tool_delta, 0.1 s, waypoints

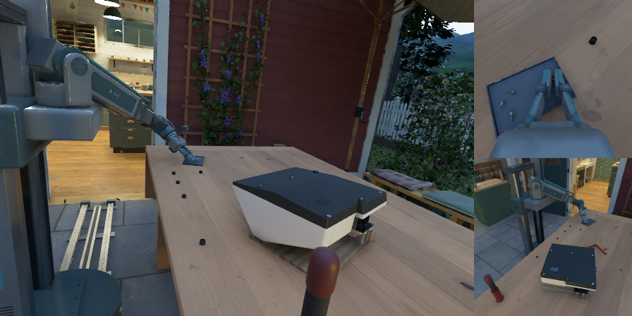R -176 381 1284, 76 57 -30, -37 0 -93, 6. Base. Camera 1163, 3 26 96, 100 -10 0

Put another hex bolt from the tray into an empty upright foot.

R520501492501499500494 B500500500
